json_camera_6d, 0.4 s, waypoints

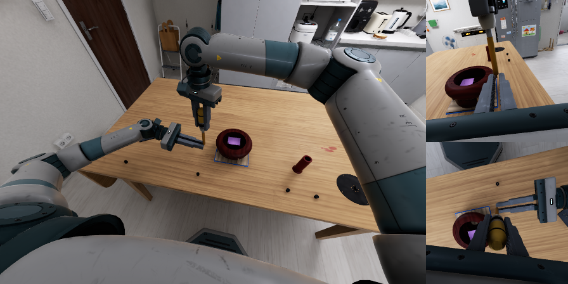R -41 -66 546, -1 63 78, -85 -41 33, 29. L -53 13 650, 96 28 4, -20 76 -61, 10. Base. Camera 1427, 0 -63 -78
{"right": {"position": [-0.041, -0.066, 0.546], "rotation": [-0.527, 0.658, -0.537, -0.850, -0.413, 0.328], "gripper": 0.029}, "left": {"position": [-0.053, 0.013, 0.650], "rotation": [0.207, -0.580, -0.788, -0.197, 0.764, -0.614], "gripper": 0.010}, "base": [0.000, 0.000, 0.000]}

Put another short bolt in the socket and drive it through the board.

{"right": {"position": [-0.041, -0.066, 0.546], "rotation": [-0.527, 0.657, -0.539, -0.850, -0.413, 0.327], "gripper": 0.019}, "left": {"position": [-0.053, 0.015, 0.651], "rotation": [0.206, -0.581, -0.787, -0.197, 0.763, -0.615], "gripper": 0.014}, "base": [0.000, 0.000, 0.000]}
